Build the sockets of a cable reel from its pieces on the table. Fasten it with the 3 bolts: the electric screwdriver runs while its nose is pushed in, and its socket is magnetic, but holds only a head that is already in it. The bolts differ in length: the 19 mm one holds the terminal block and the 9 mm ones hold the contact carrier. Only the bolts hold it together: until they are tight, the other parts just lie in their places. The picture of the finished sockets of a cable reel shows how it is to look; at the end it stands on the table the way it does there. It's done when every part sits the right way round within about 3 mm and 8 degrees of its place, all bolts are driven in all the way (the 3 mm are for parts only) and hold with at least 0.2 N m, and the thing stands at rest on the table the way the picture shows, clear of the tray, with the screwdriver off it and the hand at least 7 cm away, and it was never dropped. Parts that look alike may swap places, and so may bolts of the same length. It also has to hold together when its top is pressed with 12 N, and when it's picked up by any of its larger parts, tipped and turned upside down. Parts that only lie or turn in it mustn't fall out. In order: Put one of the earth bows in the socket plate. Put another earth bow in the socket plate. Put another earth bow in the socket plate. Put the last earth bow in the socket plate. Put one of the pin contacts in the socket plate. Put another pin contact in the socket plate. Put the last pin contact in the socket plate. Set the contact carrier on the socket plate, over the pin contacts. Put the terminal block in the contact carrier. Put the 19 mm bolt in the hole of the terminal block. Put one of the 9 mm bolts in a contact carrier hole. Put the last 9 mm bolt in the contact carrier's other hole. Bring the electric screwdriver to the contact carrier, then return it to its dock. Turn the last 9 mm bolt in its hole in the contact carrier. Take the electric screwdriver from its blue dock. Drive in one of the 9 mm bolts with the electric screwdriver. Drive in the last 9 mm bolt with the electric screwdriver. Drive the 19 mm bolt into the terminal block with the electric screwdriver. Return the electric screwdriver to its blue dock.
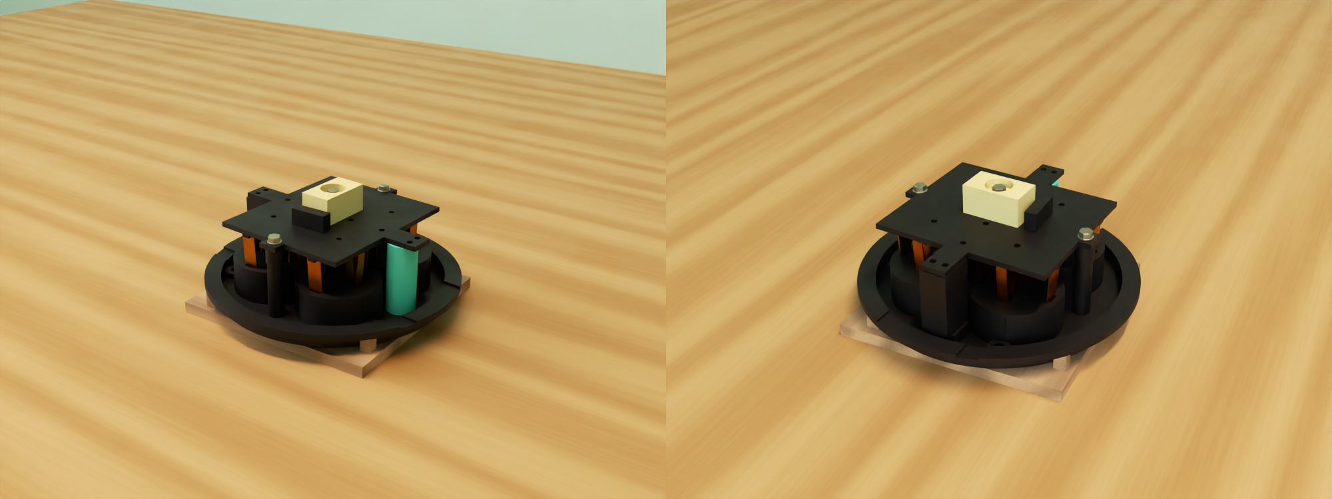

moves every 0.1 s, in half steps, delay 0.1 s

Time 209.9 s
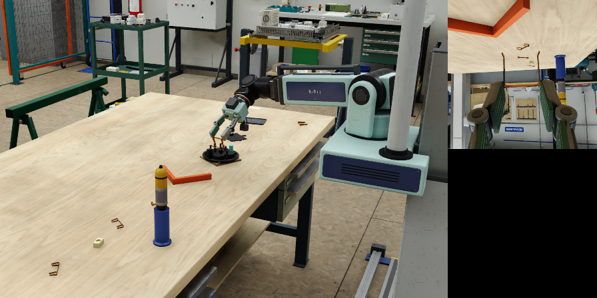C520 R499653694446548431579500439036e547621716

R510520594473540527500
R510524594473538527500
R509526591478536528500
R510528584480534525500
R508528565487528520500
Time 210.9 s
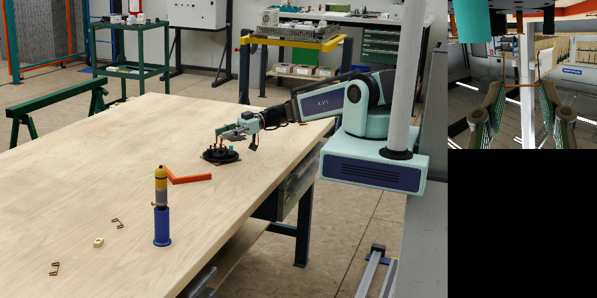C520 R502661719416515448552501415036e562643729

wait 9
R500502500
R500512500
R500532500499500502500
R500546500
R500546500
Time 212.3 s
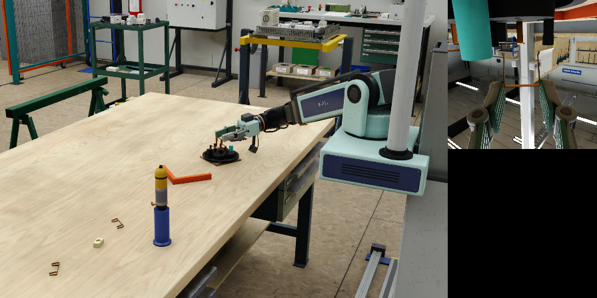C520 R502666719416514448552501415036e562647729

R500530500
hold
R500504500
hold
hold
hold
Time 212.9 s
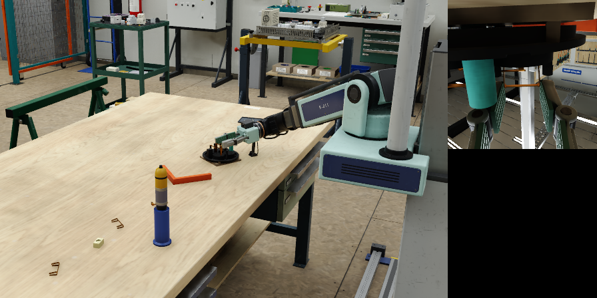C520 R502669719416515448552501415036e562650730

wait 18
R500504500
R500508500
R500508500
R500506500
hold
hold
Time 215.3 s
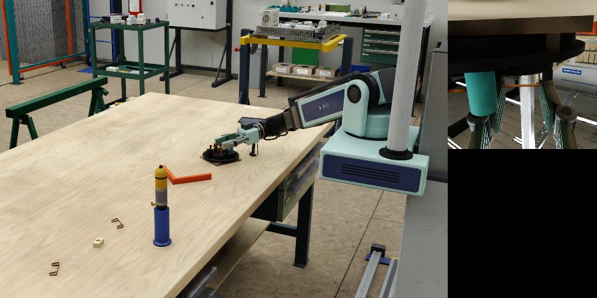C520 R502671719416515448552501415036e562651730

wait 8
R500502500
R500504500
R500506500
R500508500
hold
R500506500
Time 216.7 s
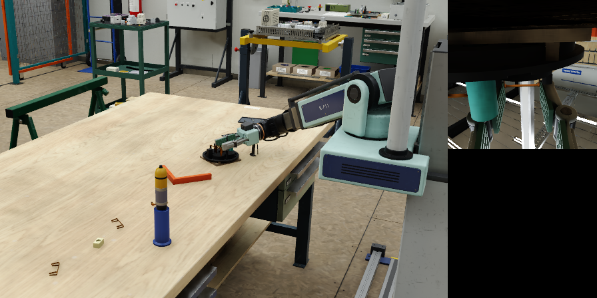C520 R502672719416515448552501415036e562652730

hold
R500502500500500500514
R500500500500500500506
hold
hold
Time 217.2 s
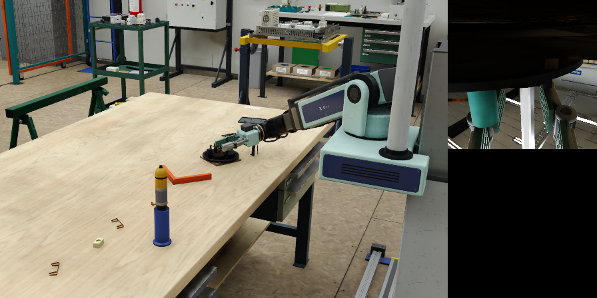C520 R502672719416515448552501415044e562653730

hold
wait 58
R500498500
R500486500
R503474505501500498500
R517464526505502491500
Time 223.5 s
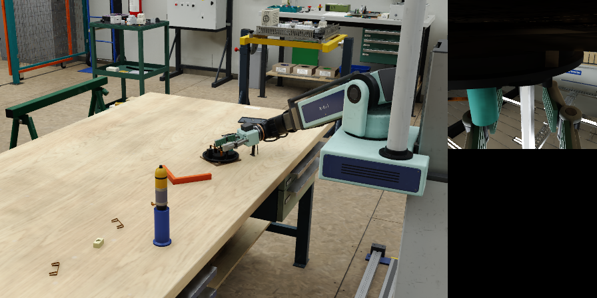C520 R502671719416515448552501415042e562651730

R536462551511506483500
R553470578514510476500
R565482592518512468500
R570492601519512464500
R572496606519512464505
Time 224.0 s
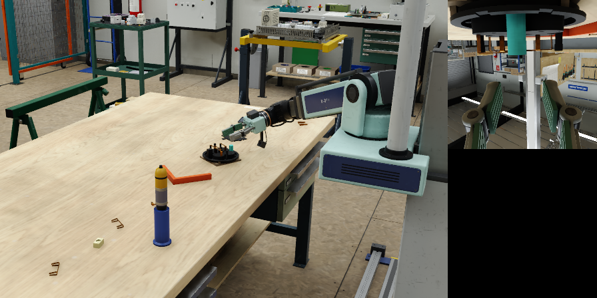C520 R511665732417532455548501412042e570637738

R572498608519512464500
R574500610518512461500
R574500610518512461496
R576500611517512460500
R574500610517514460500
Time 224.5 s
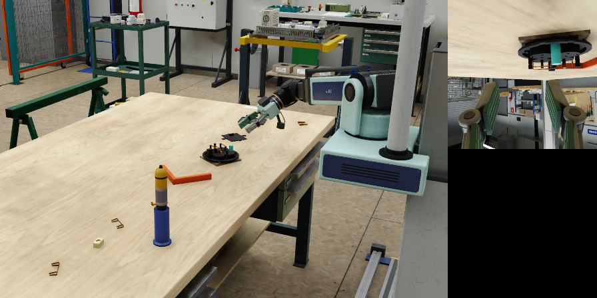C520 R527664755426559468541501409043e578624752

R574500610517514460500
R574500610515512458500
R577500612515512458500
R577498612514512457500
R578498610512512459500
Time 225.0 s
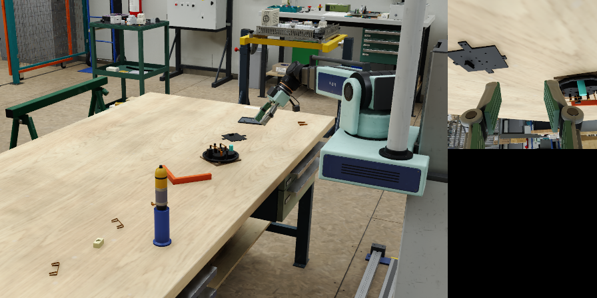C520 R543664779445581482532500405044e581614767

R580498609512512459500
R578496610511512457500
R577496609511512457500
R577496609509512456500
R577498609509512456500
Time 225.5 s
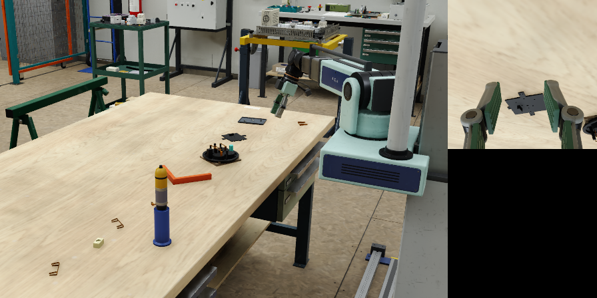C520 R560663802471595493523500403044e582607784

R576498611509512456500
R576498611509512456500
R575498608508512458500
R572502603507512459500
R563508591504510462500
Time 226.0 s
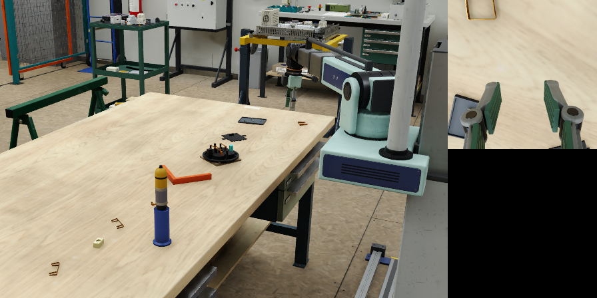C520 R576662825501600500514500401044e581605803

R543518562503506474500
R524522534502504484500
R508518512
hold
hold
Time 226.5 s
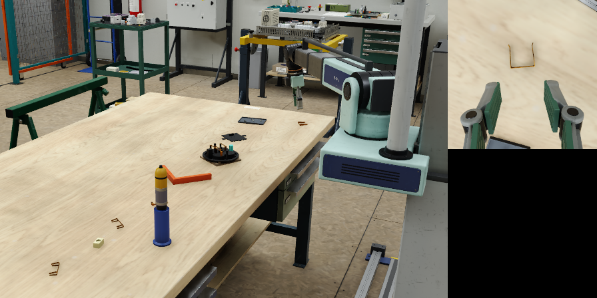C520 R584665835516599501510500400044e580609810

hold
hold
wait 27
R500510500
R499532502500498500500
R499564502500494500500
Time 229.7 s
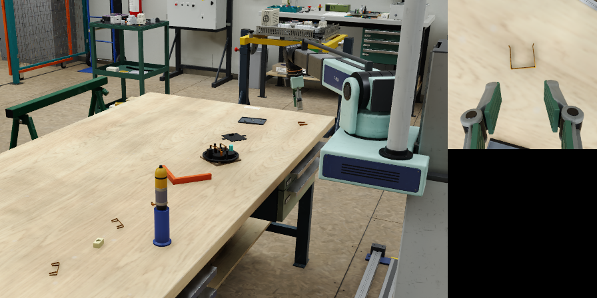C520 R584666835516599501510500400044e580610810

R500588500502492501500
R500590497
R501568496502496501500
R500536497
hold
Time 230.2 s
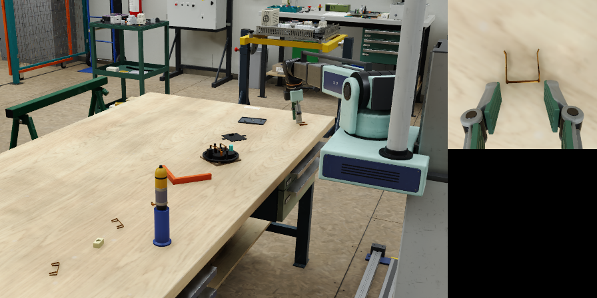C520 R584682835516599502514500401044e580623809

hold
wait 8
R500500500500500500486
hold
hold
hold
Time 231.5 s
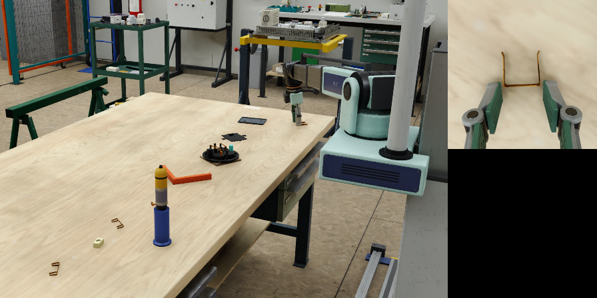C520 R584683835515599503514501401036e580624809

hold
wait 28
R500492500
R498478499
R490462484499498507500
R474448462498496516500
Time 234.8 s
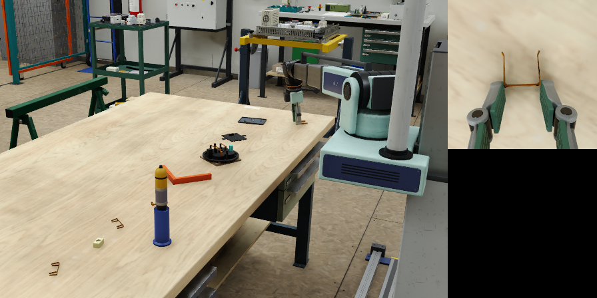C520 R583680834514599503514501401036e580621808

R458442436496492525500
R446444417494490533500
R438452408493490538500
R436456404491490541500
R434464399491490541500
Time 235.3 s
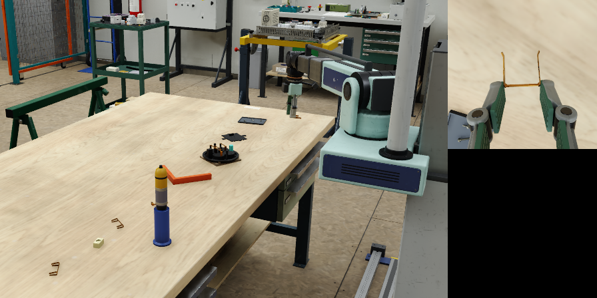C520 R572669818492600499520501402036e582611794

R434468397489490543500
R431476394489490543500
R429480396488490541500
R429486396486488543500
R429490396486488543500
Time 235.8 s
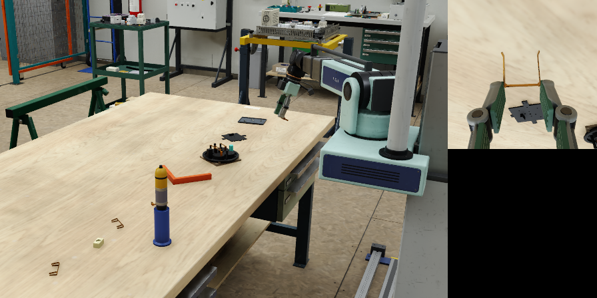C520 R557664796463592490528500404036e584610777

R431494394486488543500
R431494394485490542500
R431496394485490542500
R431494394483490540500
R432496395482490542500
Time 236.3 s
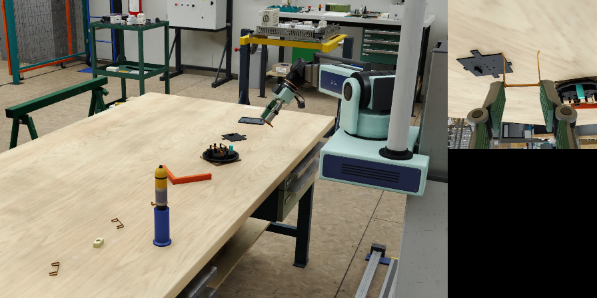C520 R543662773438575477535500406036e584617762

R432494395482490542500
R431496397482490542500
R431494397482490539500
R431494397482490539500
R434494397482490539500
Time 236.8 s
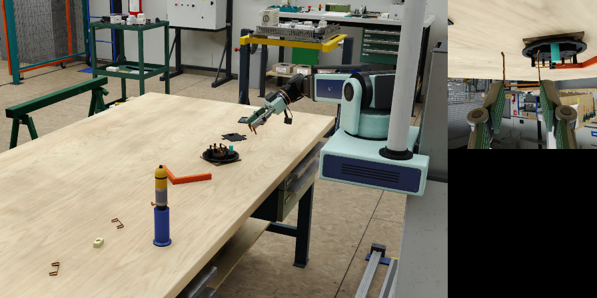C520 R528661751422551464542500409036e580627748

R434494397480490538500
R434492397480490538500
R437494402480490535500
R443496411481490534500
R460504435486492524500
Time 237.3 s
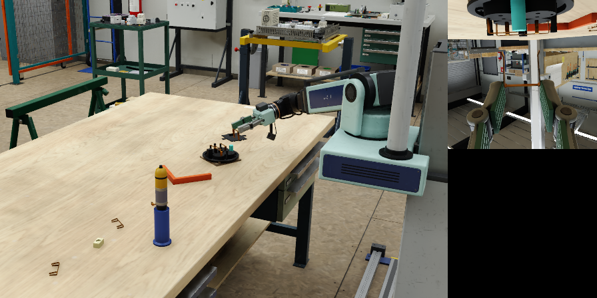C520 R514659729415522453548500413036e573638735

R474512462490496515500
R488514483
hold
hold
hold
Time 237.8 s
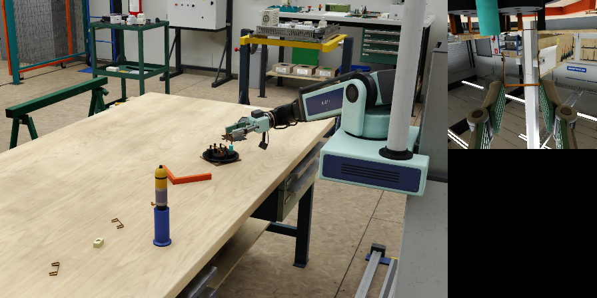C520 R511661724414515450550499413036e570643732

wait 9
R500502500
R500514500
R500534500
R500548500
R500544500
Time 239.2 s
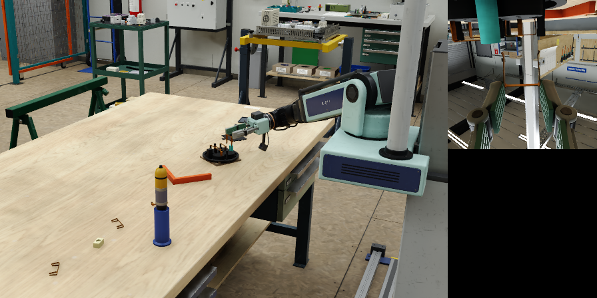C520 R511665724414514451550499413036e570647732

R500528500
hold
hold
hold
hold
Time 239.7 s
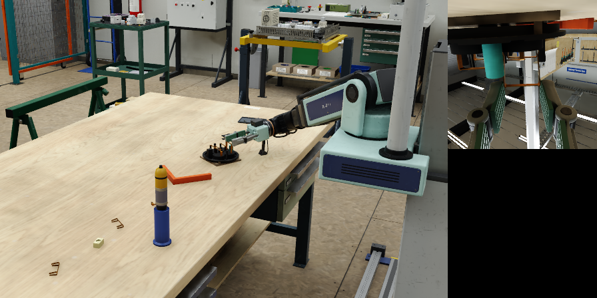C520 R511669724414515450550499413036e570650733

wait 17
R500502500
R500506500
R500508500
R500508500
hold
hold
hold
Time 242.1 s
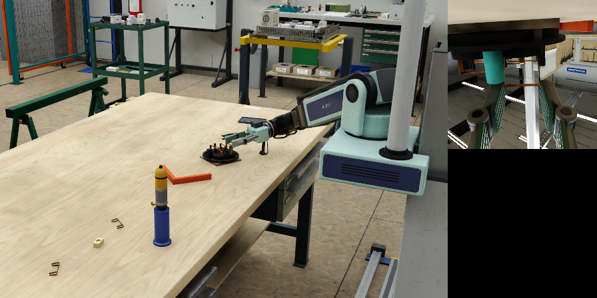C520 R511670724414515450550499413036e570651733

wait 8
R500504500
R500506500
R500508500
R500508500
R500506500
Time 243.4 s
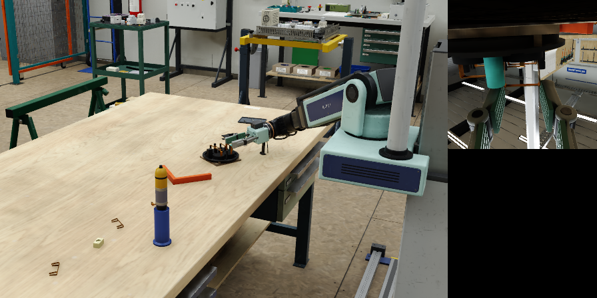C520 R511672724414515450550499413036e570652733

R500504500
R500502500
R500502500500500500515
R500502500500500500506
R500500500
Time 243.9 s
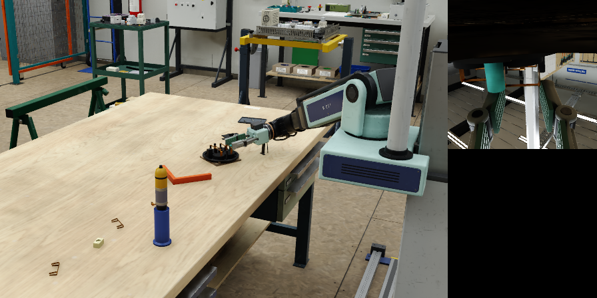C520 R511672724414515450550499413041e570652733

hold
hold
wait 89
R500492500
R500480500
R493468487504494495500
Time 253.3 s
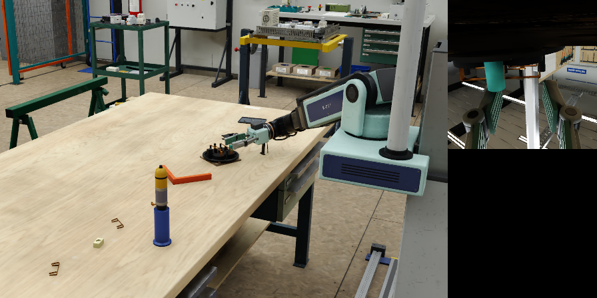C520 R511671724414515450550499413042e570651733

R483462466507486488500
R470466441512476482500
R462476422517468475500
R455486411522464472500
R454494410525462471515
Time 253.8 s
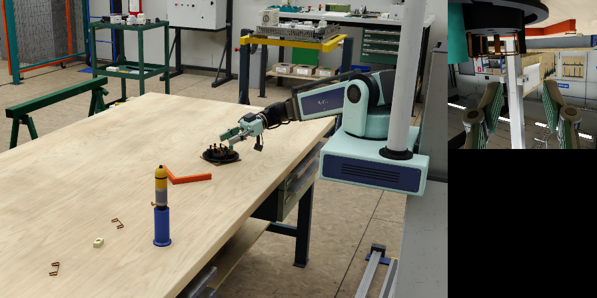C520 R505665712427531439564499423042e560638728

R454498410528462474500
R454500410527462475500
R454500410529462477500
R454500410529462480500
R454500413531462481500
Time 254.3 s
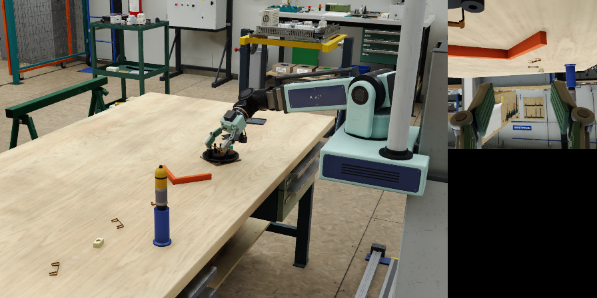C520 R495665693454556431583499444057e539627716

R456498414531462484500
R455498416532464485500
R455498416534464486500
R455498416533464488500
R456498417533464490500
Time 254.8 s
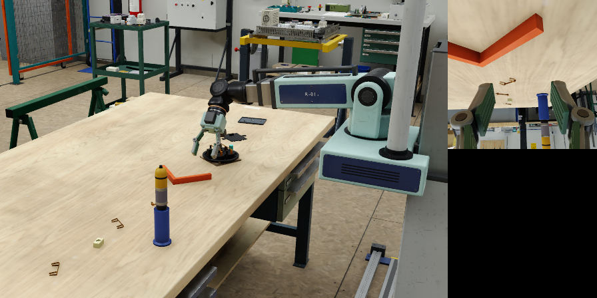C520 R485665675480577439595499469057e518618699

R456498417533464493500
R456498417533464493500
R456498417535464495500
R455498418535464497500
R455496418536464500500
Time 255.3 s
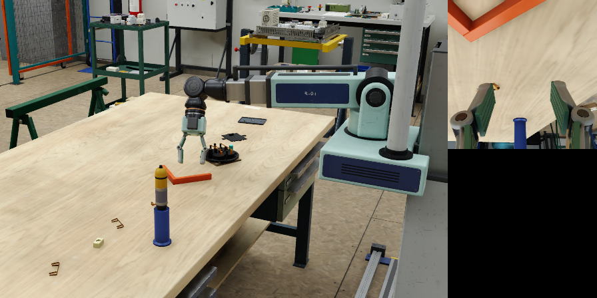C520 R476664657499591458600499495057e501611676

R455496418534464502500
R455496416535464505500
R453496414535464505500
R451496413535464507500
R450498415534464509500
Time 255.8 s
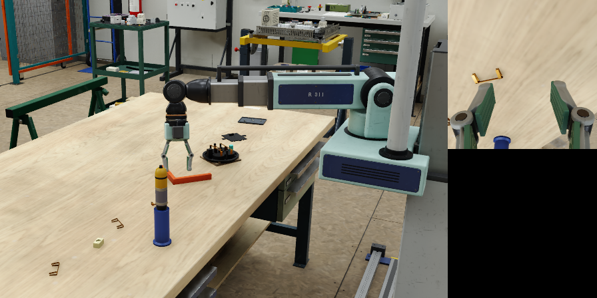C520 R466663640504599484598499522057e488607649

R451500417533464510500
R454504423531466512500
R465510441525474510500
R480520464515484507500
R491520485
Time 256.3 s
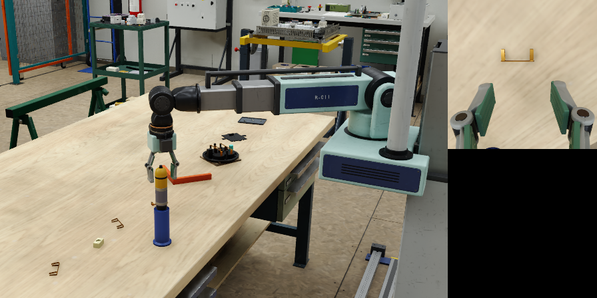C520 R457665625499600505591499543057e482607627

hold
hold
hold
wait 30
R500506500
R498522499500502500500
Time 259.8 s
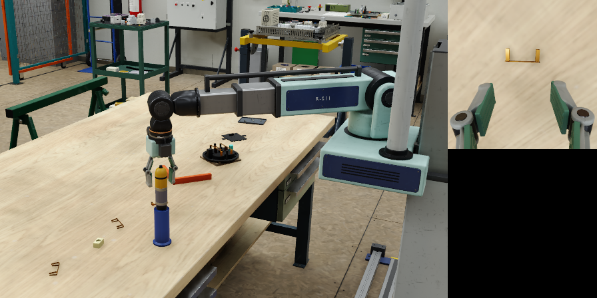C520 R457666625498600505590499543057e482609626

R498548499500504500500
R498572499497508500500
R500584500497510500500
R502576501
R502552501500506500500
